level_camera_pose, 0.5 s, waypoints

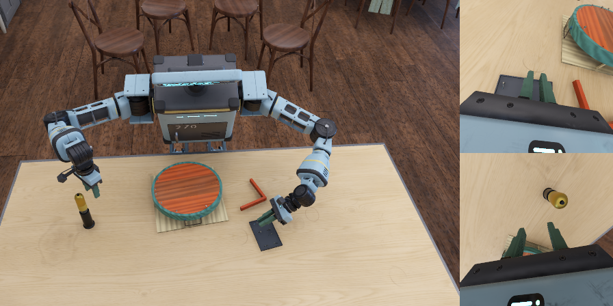R -492 1249 1009, 0 100 1, -77 -1 64, 44. L 166 1419 998, -79 58 -21, -25 1 97, 13. Base. Camera 1495, 2 71 70, 100 -3 0
R377812502500600501423499564044 L542855500421558479475501597013 B500500500

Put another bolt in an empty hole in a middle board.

L543870499421557479474500597013
